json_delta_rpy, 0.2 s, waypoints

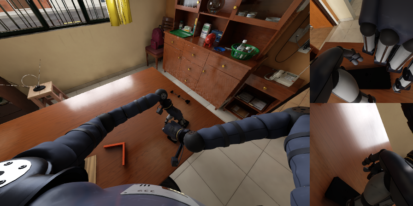R 378 -40 141, 31 -17 -94, 49 87 1, 59, tips 15 -4 124, 15 98 126, 7 43 74, -10 40 66, -22 39 59. L 451 -56 108, -22 2 -98, 12 99 -1, 83, tips 15 2 124, 24 -96 125, 6 -96 126, -10 -40 66, -21 -40 59. Base. Head 9 50. Camera 126 12 699, 63 10 -77, 16 -99 0

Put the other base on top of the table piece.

{"right": {"position": {"x": -0.3, "y": -0.3, "z": -0.1}, "rotation": {"roll": 0.1, "pitch": 0.1, "yaw": 0.0}, "grip": 0.61, "thumb": {"thumb_x": -0.1, "thumb_y": 0.2, "thumb_z": 0.3}, "index": {"index_x": 0.0, "index_y": -0.1, "index_z": 0.0}, "middle": {"middle_x": -0.3, "middle_y": 0.0, "middle_z": -0.9}, "ring": {"ring_x": -0.1, "ring_y": 0.5, "ring_z": -0.7}, "little": {"little_x": 0.5, "little_y": 0.8, "little_z": -0.9}}, "left": {"position": {"x": 27.2, "y": -40.5, "z": -32.5}, "rotation": {"roll": -1.2, "pitch": -10.6, "yaw": -18.9}, "thumb": {"thumb_x": 0.0, "thumb_y": 0.3, "thumb_z": -0.1}, "index": {"index_x": 0.0, "index_y": -0.2, "index_z": 0.0}, "middle": {"middle_x": -0.1, "middle_y": -0.2, "middle_z": 0.0}, "ring": {"ring_x": 0.0, "ring_y": -0.1, "ring_z": 0.2}, "little": {"little_x": 0.2, "little_y": -0.1, "little_z": 0.2}}, "head": {"pan": -0.1, "tilt": 0.0}}
